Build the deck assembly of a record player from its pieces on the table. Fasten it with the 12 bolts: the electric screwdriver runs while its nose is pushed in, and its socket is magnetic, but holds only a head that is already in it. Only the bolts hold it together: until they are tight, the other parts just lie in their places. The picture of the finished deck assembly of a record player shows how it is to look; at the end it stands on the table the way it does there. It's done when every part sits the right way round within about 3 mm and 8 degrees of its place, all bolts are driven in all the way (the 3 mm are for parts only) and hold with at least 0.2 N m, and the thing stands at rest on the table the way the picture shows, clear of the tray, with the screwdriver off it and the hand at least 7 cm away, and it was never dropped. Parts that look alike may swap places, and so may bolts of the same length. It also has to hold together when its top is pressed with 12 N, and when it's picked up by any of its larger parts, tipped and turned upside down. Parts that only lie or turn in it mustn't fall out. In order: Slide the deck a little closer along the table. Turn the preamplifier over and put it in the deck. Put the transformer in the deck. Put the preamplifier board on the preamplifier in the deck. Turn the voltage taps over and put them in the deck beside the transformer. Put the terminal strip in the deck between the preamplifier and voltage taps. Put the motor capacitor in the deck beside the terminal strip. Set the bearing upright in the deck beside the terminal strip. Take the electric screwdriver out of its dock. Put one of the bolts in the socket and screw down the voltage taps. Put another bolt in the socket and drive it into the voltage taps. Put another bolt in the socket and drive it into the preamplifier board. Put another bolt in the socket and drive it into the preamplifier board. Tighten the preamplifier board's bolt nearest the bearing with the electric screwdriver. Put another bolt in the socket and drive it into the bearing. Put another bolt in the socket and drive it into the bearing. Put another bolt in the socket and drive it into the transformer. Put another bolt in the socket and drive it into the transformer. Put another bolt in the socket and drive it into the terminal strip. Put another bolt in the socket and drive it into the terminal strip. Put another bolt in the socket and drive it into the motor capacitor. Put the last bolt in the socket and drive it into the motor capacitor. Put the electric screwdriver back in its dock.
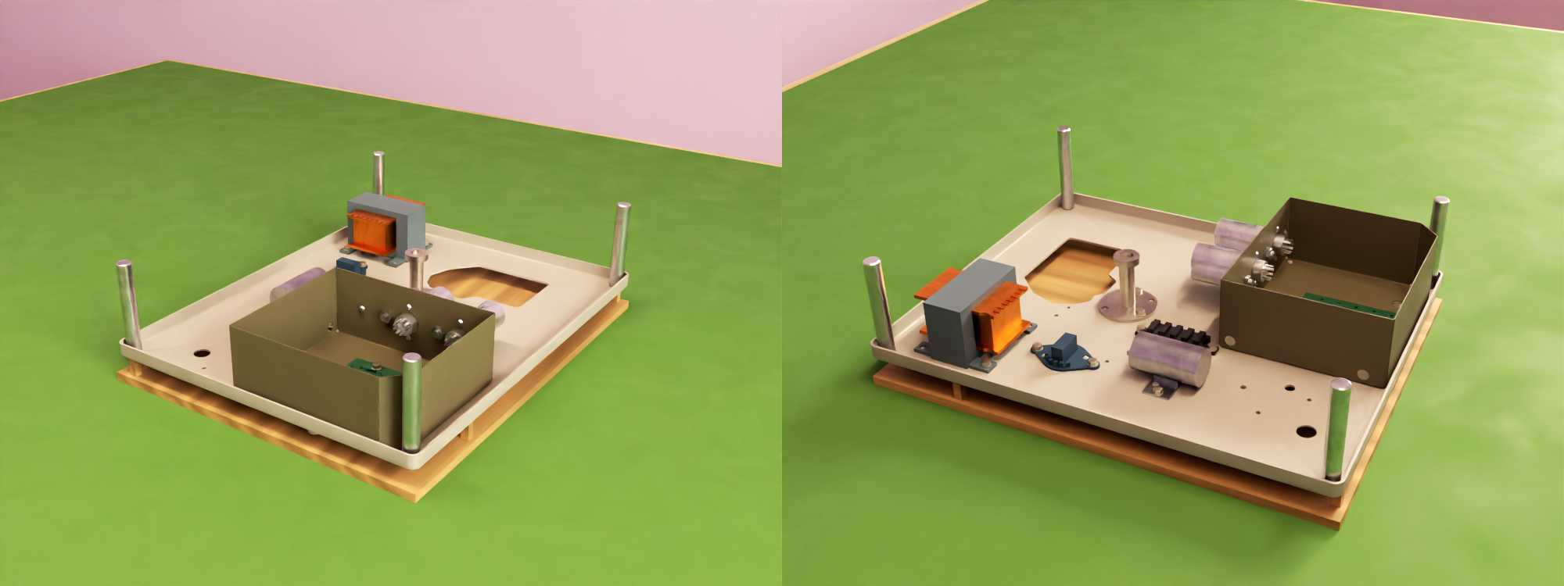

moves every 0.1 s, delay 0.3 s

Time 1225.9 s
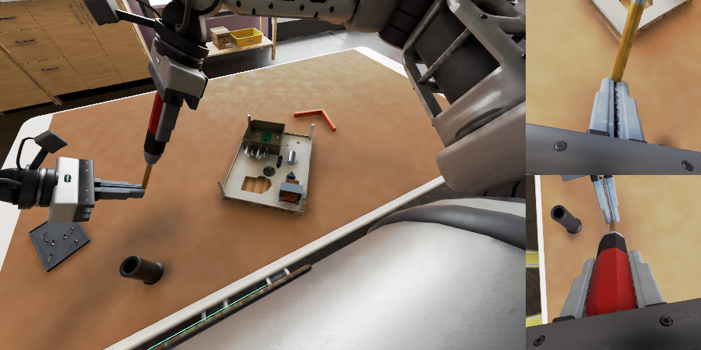C554 R457556314451582471451500587031e556516330 L437587302563569535549499413002e378543215 E475554

hold
hold
hold
hold
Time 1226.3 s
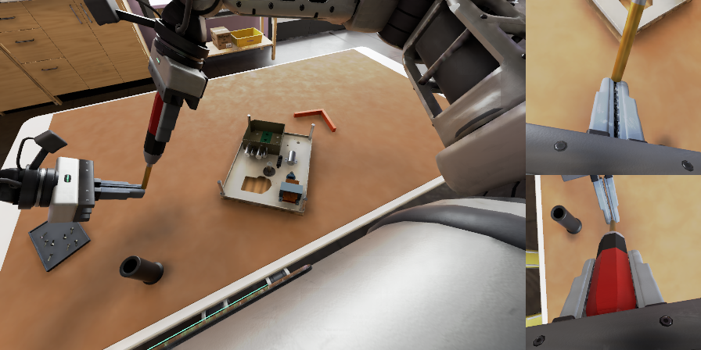C554 R457556314450582471451500587031e556516330 L437587302563569535549499413002e378543215 E475554

hold
hold
hold
hold
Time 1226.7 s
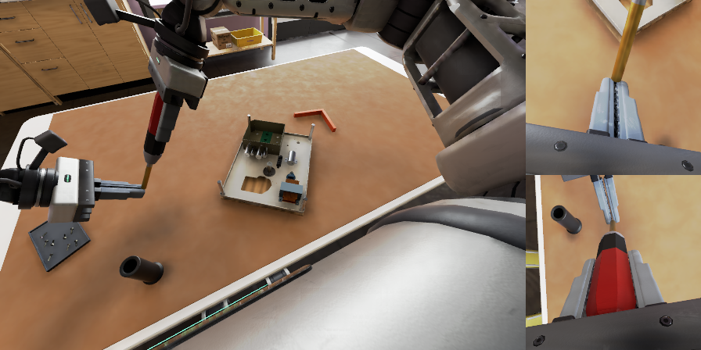C554 R457556314450582471451500587031e556516330 L437587302563569535549499413002e378543215 E475554

hold
hold
hold
hold
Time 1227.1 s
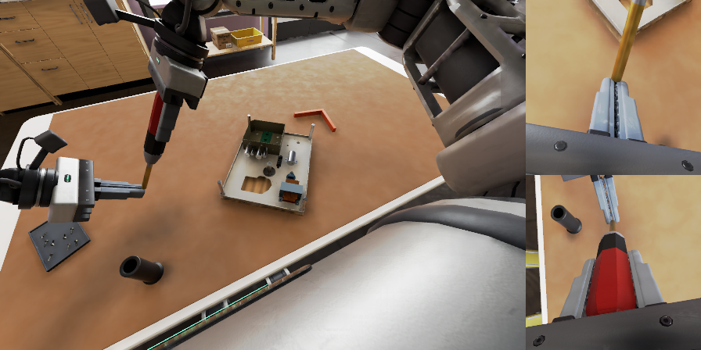C554 R457556314450582471451500587031e556516330 L437587302563569535549499413002e378543215 E475554

hold
hold
hold
hold
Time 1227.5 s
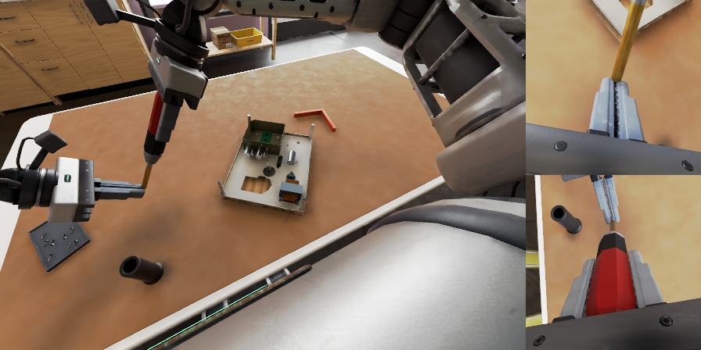C554 R457556314450582471451500587031e556516330 L437587302563569535549499413002e378543215 E475554

hold
hold
hold
hold
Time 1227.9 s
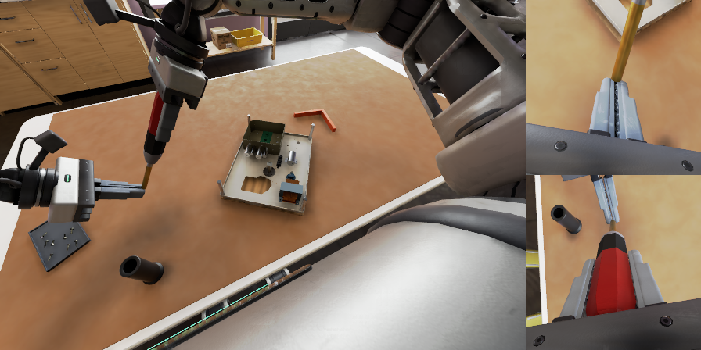C554 R457556314451582471450500587031e556516330 L437587302563569535549499413002e378543215 E475554

hold
hold
hold
hold
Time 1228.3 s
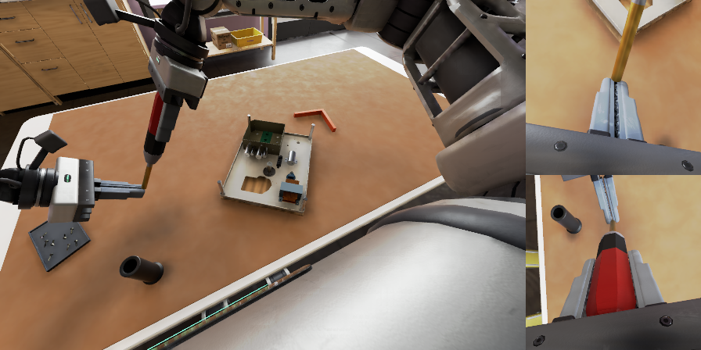C554 R457556314450582471451500587031e556516330 L437587302563569535549499413002e378543215 E475554

hold
hold
hold
hold
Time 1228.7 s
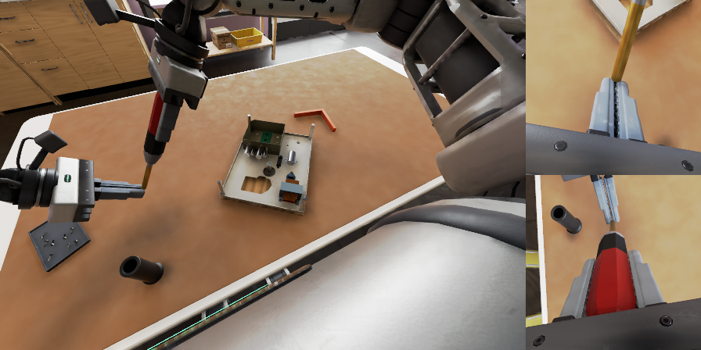C554 R457556314450582471451500587031e556516330 L437587302563569535549499413002e378543215 E475554

hold
hold
hold
hold
